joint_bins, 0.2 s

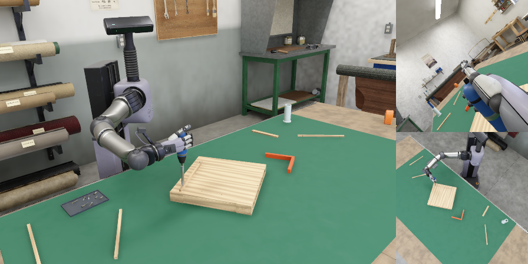R joints 111 100 64 60 6 -84 -5, 382 -494 243, 16 98 10, 99 -17 3, 0, tips 56 80 67, 18 50 80, 4 45 78, -11 46 77. Torso joints 650. Base. Camera 579 -1522 654, -13 92 -37, 99 12 -4

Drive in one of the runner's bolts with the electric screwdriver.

129 129 125 128 133 126 126 0 128 128 128 128 128 128 128 128 128 128 128 128 128 128 128 128
